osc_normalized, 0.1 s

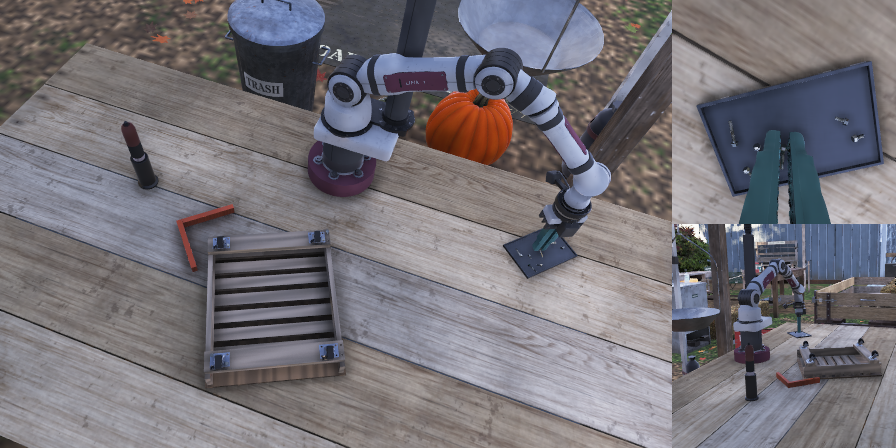R 54 507 29, 0 0 -100, -43 90 1, 6. Camera 806 200 986, -54 -13 -83, -33 94 7

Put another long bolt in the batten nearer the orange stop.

[0.011, -0.028, 0.008, -0.005, -0.019, 0.027, 1.00]
